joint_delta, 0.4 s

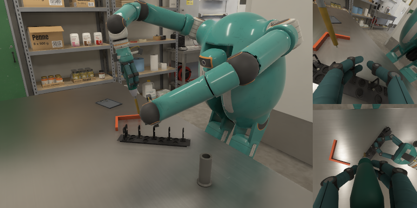R joints 113 46 -98 78 -57 79 139, 506 -97 1005, -15 10 -98, 3 100 9, 26, tips 0 -22 145, 12 21 146, -12 19 146. L joints 85 34 -97 59 -17 72 171, 435 -11 863, -52 -71 -47, -85 47 23, 8, tips 0 13 146, 12 -11 147, -12 -12 146. Torso joints 474. Base. Camera 883 732 1259, -48 -80 -36, -85 52 -2

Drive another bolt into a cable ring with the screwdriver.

R505378464425408445546486t500527488i500478491m500483494 L500500500501500499500501t500500500i500500500m500500500 B500500500
